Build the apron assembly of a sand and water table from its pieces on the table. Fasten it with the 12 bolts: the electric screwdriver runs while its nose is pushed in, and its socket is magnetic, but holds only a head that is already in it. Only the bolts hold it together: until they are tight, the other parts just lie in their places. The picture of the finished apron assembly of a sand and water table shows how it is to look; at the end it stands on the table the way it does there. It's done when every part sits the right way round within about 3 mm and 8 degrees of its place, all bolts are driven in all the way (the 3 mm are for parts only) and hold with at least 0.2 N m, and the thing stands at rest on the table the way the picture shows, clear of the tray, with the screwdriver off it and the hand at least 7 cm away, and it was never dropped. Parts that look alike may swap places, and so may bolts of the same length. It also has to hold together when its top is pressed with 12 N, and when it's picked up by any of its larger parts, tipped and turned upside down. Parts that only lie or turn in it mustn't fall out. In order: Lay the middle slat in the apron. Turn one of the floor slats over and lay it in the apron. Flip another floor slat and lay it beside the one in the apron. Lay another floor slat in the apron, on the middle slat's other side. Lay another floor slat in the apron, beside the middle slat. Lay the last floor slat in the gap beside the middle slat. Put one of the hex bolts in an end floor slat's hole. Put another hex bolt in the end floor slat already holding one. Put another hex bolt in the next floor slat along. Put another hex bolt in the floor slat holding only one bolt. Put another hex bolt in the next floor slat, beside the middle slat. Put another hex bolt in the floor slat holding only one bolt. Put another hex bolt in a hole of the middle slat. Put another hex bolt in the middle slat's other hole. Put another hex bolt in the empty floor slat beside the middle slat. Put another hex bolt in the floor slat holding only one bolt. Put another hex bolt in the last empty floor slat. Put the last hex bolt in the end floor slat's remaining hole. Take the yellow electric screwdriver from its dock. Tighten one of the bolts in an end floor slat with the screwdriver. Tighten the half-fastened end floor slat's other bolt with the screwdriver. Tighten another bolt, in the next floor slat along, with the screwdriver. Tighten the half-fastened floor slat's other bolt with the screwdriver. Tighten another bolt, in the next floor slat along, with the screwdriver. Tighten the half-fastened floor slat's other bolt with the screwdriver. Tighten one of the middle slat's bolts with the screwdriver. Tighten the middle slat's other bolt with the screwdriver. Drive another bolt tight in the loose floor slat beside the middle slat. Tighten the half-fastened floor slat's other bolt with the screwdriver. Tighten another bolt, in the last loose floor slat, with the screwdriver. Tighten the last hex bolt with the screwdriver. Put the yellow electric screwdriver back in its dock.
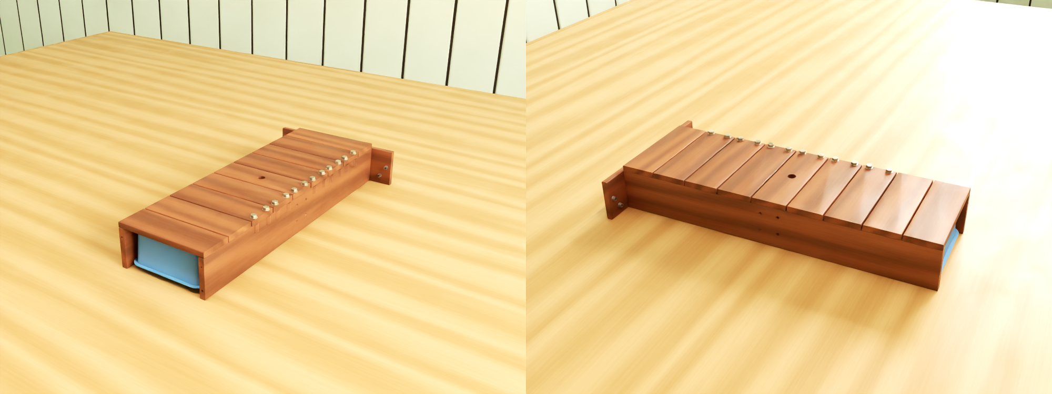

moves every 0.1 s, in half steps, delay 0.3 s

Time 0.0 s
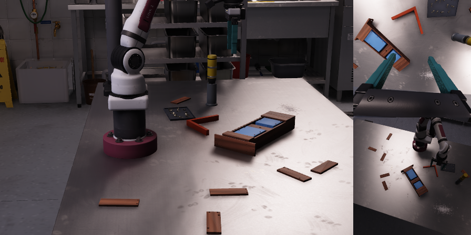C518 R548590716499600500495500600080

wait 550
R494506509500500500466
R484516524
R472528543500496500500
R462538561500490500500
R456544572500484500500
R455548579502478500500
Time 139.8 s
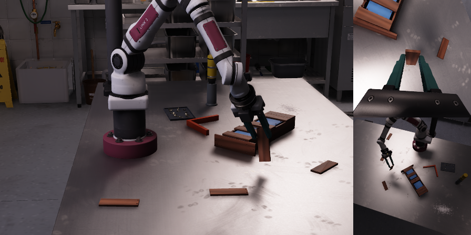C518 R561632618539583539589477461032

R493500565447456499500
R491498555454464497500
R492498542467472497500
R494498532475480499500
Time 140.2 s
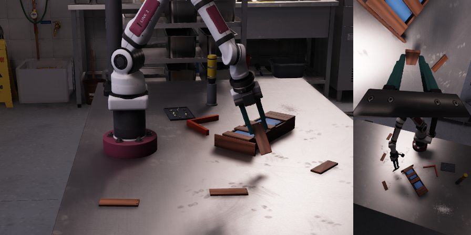C518 R560633632533593514594467502032

R495500524482484500500
R494500520486486501500
R493502518488488500500
R493502518488490500500
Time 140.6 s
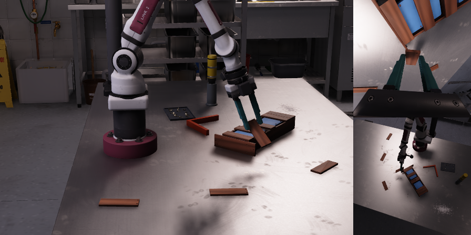C518 R558633641534594495590469531032

R493502518485490499500
R492502520482486500500
R491502524479482498500
R486504531471478500500
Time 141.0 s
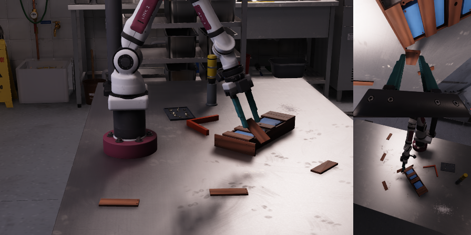C518 R557633644535593489587473542032

R484504540463470497500
R480508553458466496500
R476512562458466496500
R479522555469474498500
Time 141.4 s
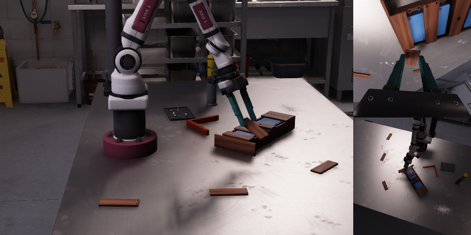C518 R554633649538590479580480556032

R485532544482484500500
R491536524492492502500
R496530511
R500518502
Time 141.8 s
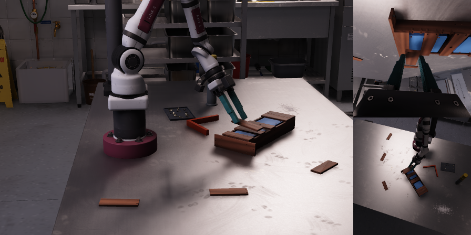C518 R550635661547580464565496576032

hold
R500502500
hold
hold
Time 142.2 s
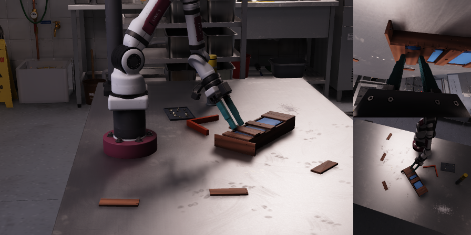C518 R549641664548579462562499578032

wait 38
R500500500498500498500
R500498498
hold
R500502500
